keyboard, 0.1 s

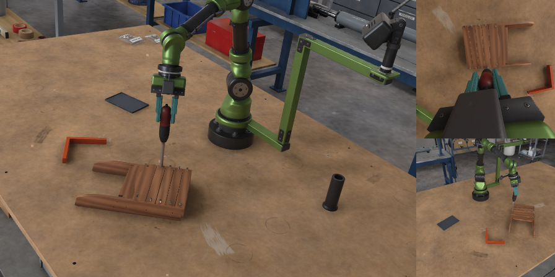R -43 707 1292, 0 96 -28, -100 -1 -2, 31. Camera 1696, 6 51 86, 99 -11 0

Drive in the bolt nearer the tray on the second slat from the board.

> d1 r1 x31
